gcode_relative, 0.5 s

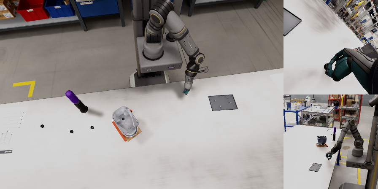R 380 161 10, 0 0 -100, 87 -50 0, 0, tips 15 35 90, 16 46 91, 5 37 55. Base. Camera 811 -130 870, -46 2 -89, 11 99 -4

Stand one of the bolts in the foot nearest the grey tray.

G91 G1 X-1.2 Y-0.3 Z0.0 A0.0 B0.0 C0.0 S0.3
M100 (index) -0.5 0.9 0.5
